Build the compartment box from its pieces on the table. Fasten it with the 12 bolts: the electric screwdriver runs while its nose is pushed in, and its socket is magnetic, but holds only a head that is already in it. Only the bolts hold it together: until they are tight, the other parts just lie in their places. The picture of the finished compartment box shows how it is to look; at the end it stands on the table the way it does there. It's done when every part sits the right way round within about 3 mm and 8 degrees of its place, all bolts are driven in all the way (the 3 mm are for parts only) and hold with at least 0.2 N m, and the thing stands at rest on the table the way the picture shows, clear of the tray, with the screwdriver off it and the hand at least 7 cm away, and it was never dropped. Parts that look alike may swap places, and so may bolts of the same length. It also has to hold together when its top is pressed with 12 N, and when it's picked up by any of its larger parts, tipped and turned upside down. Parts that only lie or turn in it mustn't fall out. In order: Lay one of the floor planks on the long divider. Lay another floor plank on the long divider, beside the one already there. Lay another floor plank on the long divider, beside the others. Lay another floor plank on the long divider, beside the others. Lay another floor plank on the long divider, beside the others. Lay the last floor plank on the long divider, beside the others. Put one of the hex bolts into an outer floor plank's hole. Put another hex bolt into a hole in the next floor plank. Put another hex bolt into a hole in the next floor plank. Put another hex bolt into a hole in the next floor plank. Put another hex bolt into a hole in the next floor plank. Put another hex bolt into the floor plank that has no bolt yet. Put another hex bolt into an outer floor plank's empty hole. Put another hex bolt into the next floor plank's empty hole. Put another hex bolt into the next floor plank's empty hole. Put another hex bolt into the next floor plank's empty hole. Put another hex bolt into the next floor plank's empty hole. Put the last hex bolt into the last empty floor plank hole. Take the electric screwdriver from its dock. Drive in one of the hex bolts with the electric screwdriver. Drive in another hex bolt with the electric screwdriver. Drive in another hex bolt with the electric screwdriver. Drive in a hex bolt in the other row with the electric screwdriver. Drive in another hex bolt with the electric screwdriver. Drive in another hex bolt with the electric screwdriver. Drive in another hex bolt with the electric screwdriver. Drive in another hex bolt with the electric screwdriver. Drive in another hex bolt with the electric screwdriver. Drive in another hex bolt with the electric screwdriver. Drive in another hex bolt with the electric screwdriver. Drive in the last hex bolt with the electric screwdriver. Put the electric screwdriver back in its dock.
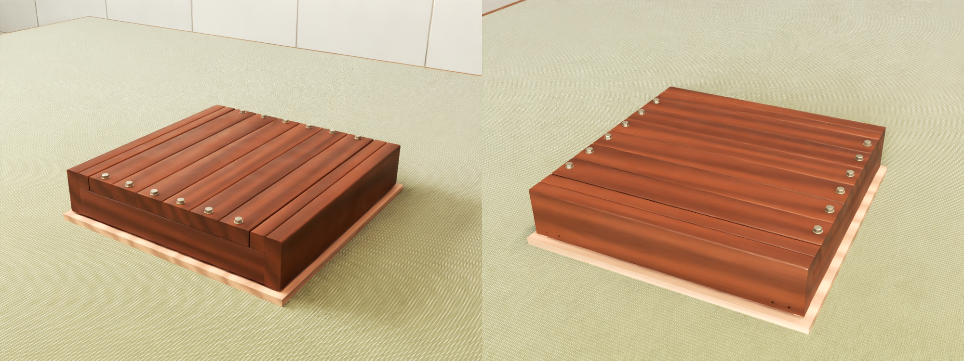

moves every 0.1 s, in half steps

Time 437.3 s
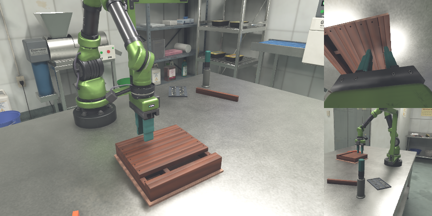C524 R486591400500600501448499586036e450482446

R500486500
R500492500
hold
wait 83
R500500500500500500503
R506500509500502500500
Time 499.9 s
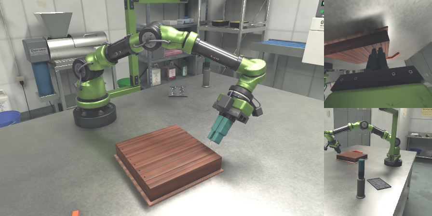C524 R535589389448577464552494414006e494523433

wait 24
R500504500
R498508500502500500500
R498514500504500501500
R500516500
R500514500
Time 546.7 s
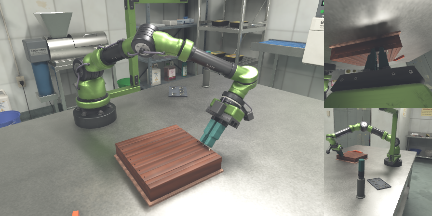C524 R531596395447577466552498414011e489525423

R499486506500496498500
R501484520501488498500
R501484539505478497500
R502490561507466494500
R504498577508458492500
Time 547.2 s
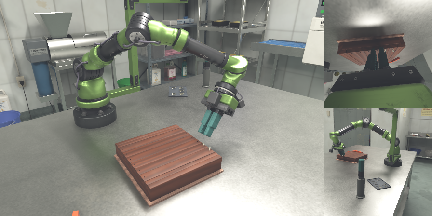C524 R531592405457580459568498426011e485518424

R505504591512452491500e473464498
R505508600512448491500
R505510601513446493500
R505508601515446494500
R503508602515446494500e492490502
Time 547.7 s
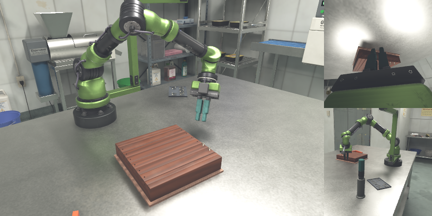C524 R532594431485588455594499467011e480510425

R501508602516448496500
R501510602516448498500
R503508602516446500500
R501508602516446500500e512508509
R500510605515446503500
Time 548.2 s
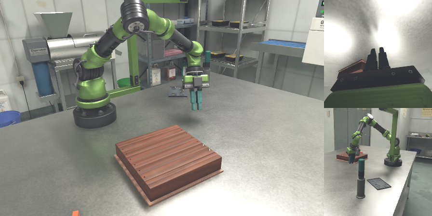C524 R533597459506594465599499516011e481509427

R500508607515446505500
R501506609515446505500
R498508607514446507500e532522521
R496508608512446509500
R496508606512446509500
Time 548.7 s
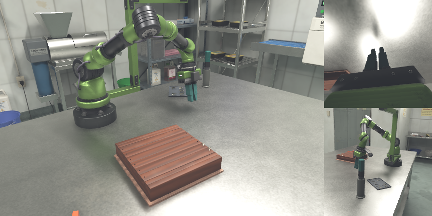C524 R532599487513598482579501561011e488514433

R496508606512448509500
R496508606511448512500e537532543
R496508606509446512500
R495508604509446512500
R495506600507448513500
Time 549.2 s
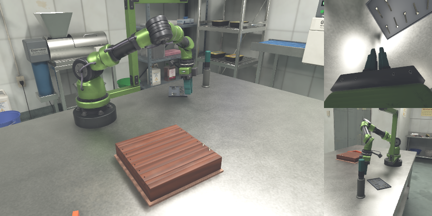C524 R531601515507600496540501592011e498521447

R494506590505452513500
R495504577505458511500e521528555
R497504556504470507500
R498502535503482503500
R500502516502492501500
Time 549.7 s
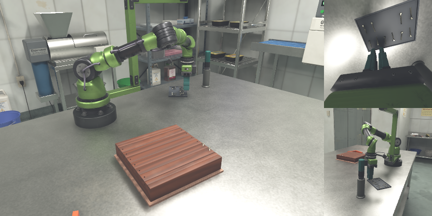C524 R530602531500600500513500599011e502526460

hold
hold
hold
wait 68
R496502501
R492504502
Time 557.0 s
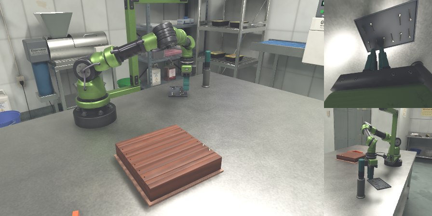C524 R529602531500600500512500599011e502527460

R484508502
R478514501
R474518502
R478518503500502500500
R484518502
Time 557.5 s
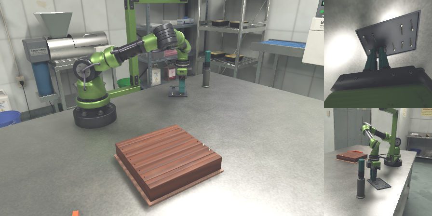C524 R524606532500600500513500599011e503527460

R490516502
R496510501
R498506500
R500504500
hold
R500500500500500500489
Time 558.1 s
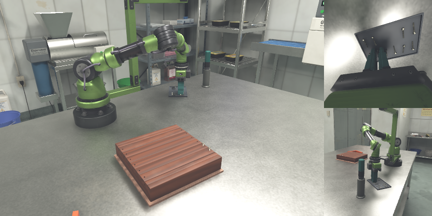C524 R523608532500600500513500599011e503528460

hold
hold
hold
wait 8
R500496500
R502488500
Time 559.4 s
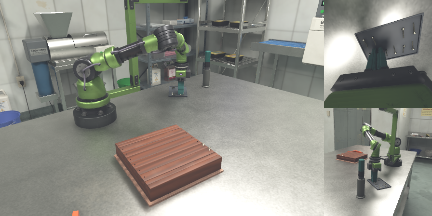C524 R523608532500600500513500599006e503528460

R502480489500504500500
R498476474500508500500e492488473
R497476451500516500500
R496478431498522500500
R494482413498528500500
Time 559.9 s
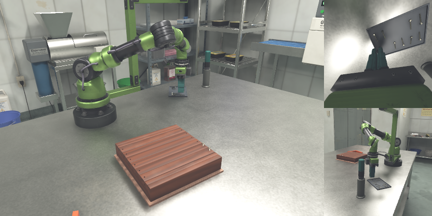C524 R523602522500600500524500597006e500524451

R493486401500530500500e467482413
R492490397500532500500
R490492396500532502500
R488490396499532502500
R488490396498534500500e441486423
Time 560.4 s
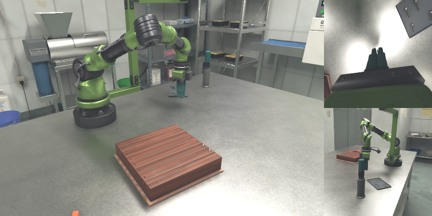C524 R520599495500600501551499586006e488518428

R486490396498534500500
R482490395500532500500
R480490396500532500500
R478490396499534502500e421490442
R478490396499534502500
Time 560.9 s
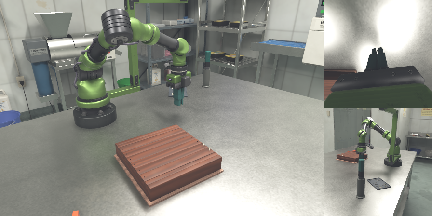C524 R516596468500600500575499567006e468515410

R476490399500532500500
R474490399500532500500
R472490400498534500500e416494472
R472490400498534500500
R471490400498534500500
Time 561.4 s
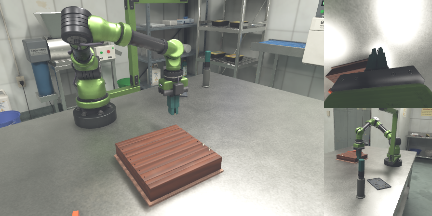C524 R509593441501600500591499541006e445513401

R471490404500532502500e428496490
R474490416500530502500
R481492435498522500500
R485494454498516500500
R492498475
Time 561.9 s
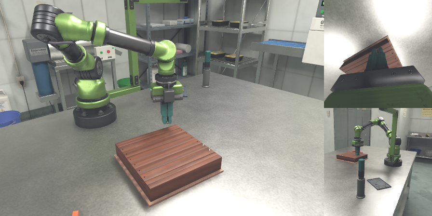C524 R503591421500600500598500518006e431512400

R498498490500504500500
hold
hold
hold
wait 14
R500502500
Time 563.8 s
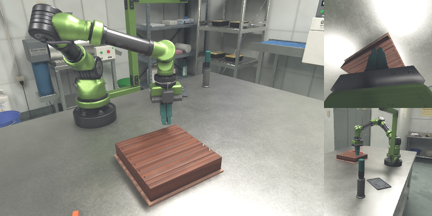C524 R502591419500600500599500516006e430511400

R500506500
R500510500
R500516500e504512491
R500518500
R500518500
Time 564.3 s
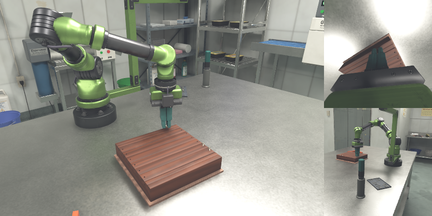C524 R502594419500600500599500516006e431513399

R500516498
R500510498
R500504500500500500514
R500502500500500500505
hold
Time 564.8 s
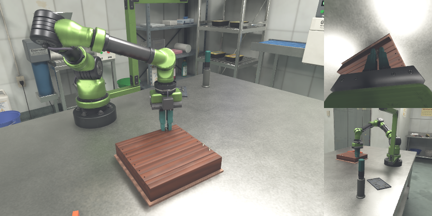C524 R502596419500600500599500516018e431514398

hold
hold
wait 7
R500500500504500501500
R500498500515500503500
R500494500530502503500
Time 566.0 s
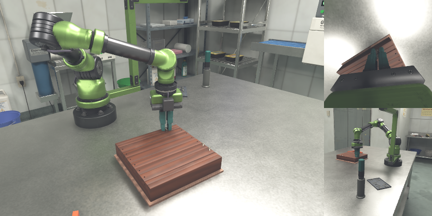C524 R502596419499600508599500516011e431516398

R500492500546502506500e485552473
R502492500560504509500
R501494498568504509500
R500494498570504508500e508578471
R499494496570504510500
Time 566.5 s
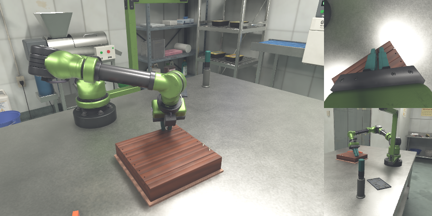C524 R502594419493579561599499512011e429532390

R501496496563502508500
R501498498548502505500
R501500498532502505500
R500502498515500503500
R500502500506500501489
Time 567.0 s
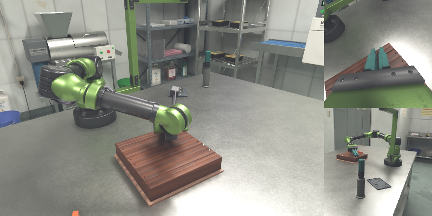C524 R502594418491555583599499511011e434544388

hold
R500502500
hold
hold
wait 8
R500500500
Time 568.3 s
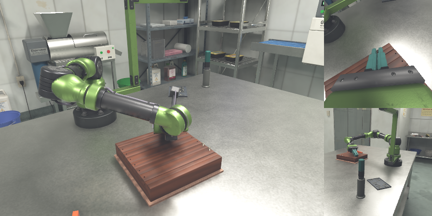C524 R503594418492554584599499510006e434544388

R500494500e498502499
R502486500496502501500
R507480496490508502500
R515476492482514500500
R524476488469524501500
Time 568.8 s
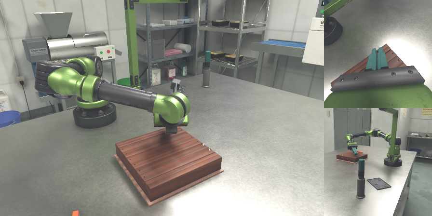C524 R505589417497562578600501503006e432541388

R533480482456534504500e476446512
R542488476446542506500
R545492473440546508500
R543494474439548512500
R541494472441548518500e536418539
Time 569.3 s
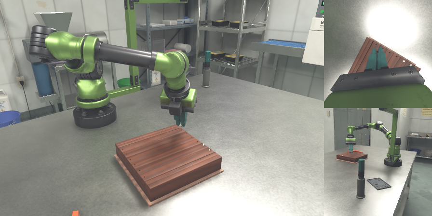C524 R515586411513593535593501463006e430522394

R536496471444548523500
R534496471445548529500
R531496472448548533500
R529498475451548536500e612470558
R526502478456546539500
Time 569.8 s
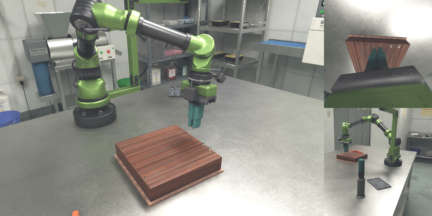C524 R524586403488598487569499427006e453507408

R523504482462540538500
R518508488470532530500
R512512491480522519500
R507512494488512511500
R503510497
